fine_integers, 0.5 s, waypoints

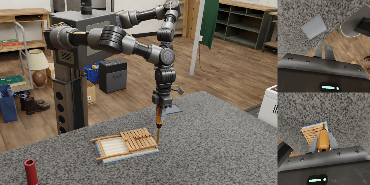R 643 -191 194, -1 -2 -100, 78 -62 0, 31. L 468 201 193, 0 0 -100, -99 -17 0, 12. Base. Camera 1051 -1158 829, -43 79 -44, 86 50 5
64307,-19066,19446,28169,13577,-312,3146,46834,20144,19291,23993,-20216,-2,1150,0,0,0

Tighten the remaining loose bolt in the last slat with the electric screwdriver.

64229,-19291,18870,28149,13477,-387,0,46943,20071,19265,23981,-20215,102,1150,0,2,0
